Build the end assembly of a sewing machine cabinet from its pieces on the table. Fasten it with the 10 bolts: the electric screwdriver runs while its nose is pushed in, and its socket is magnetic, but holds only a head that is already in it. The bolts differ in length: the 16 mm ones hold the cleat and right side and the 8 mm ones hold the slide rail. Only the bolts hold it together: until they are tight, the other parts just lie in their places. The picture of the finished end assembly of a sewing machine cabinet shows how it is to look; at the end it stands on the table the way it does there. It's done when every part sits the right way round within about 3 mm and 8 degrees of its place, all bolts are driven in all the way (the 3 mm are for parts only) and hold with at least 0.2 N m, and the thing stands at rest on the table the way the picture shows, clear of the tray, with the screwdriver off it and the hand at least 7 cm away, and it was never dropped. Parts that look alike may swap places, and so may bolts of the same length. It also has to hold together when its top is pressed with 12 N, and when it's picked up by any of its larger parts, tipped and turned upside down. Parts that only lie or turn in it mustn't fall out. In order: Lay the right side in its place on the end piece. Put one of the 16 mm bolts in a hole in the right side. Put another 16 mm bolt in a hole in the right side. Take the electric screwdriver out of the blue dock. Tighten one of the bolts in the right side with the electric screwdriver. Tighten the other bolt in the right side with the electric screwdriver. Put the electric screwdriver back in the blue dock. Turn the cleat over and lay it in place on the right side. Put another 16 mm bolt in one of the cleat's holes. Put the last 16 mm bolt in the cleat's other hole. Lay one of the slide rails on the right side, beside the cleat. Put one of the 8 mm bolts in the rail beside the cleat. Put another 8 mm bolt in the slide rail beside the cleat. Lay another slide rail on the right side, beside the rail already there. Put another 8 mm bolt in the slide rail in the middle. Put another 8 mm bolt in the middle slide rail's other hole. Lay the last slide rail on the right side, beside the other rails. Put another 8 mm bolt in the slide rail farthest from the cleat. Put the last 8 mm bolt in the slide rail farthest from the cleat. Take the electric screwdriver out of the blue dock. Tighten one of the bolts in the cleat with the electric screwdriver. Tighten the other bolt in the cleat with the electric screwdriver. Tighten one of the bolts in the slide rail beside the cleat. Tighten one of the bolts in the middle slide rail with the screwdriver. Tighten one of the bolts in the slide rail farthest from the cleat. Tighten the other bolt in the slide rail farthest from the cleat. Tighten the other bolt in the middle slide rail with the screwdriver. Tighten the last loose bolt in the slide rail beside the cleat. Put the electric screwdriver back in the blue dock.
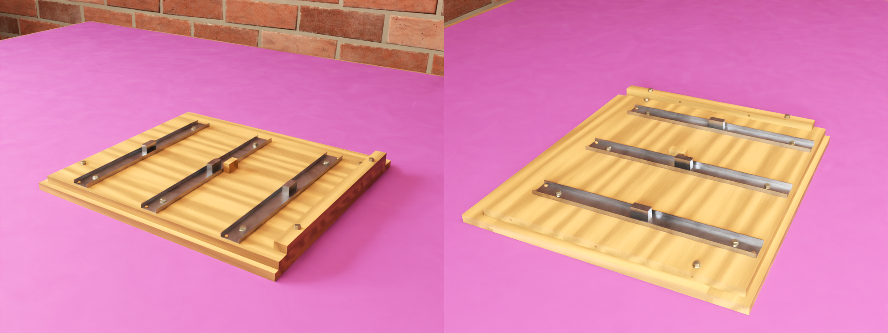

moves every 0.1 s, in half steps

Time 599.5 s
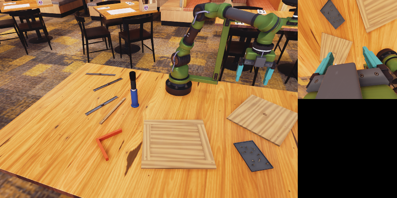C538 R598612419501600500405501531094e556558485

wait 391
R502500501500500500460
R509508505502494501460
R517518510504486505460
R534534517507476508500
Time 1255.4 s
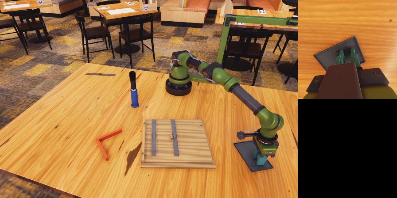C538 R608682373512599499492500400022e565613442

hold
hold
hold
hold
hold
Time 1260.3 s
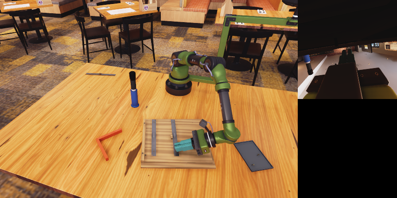C538 R520671383407536503497502400006e566605444

R500506500
R500504500
hold
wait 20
R500502500
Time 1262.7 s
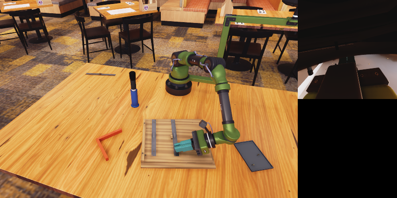C538 R520672383407537503497501400006e566605444

R500506500
R500506500
R500504500
R500504500
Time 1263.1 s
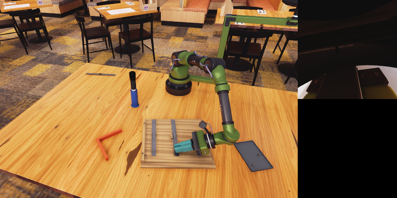C538 R520673383407537503497501400006e566606444

R500504500
hold
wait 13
R500502500
hold
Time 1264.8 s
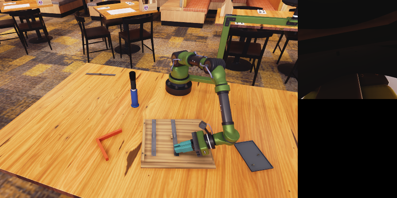C538 R520674383407537503497501400006e566606444

R500502500
R500502500
hold
R500502500
R500504500
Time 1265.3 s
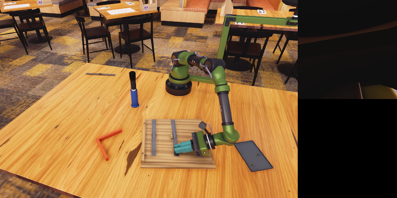C538 R520674383407537503497501400006e566607444

hold
hold
hold
hold
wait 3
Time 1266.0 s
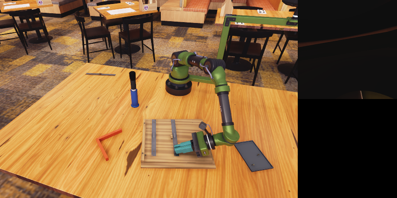C538 R520674383407537503498501400006e566607443

hold
hold
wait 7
R499502502500500500516
hold
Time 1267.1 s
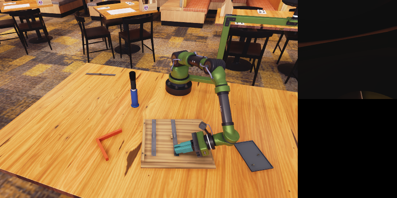C538 R520674383407537502498501400006e566607444

hold
hold
hold
hold
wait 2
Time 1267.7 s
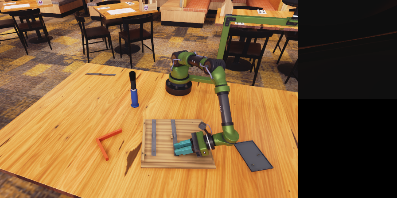C538 R520675383407537503498501400022e566607443

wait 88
R500498500
R500494500
R497488501
R493480500
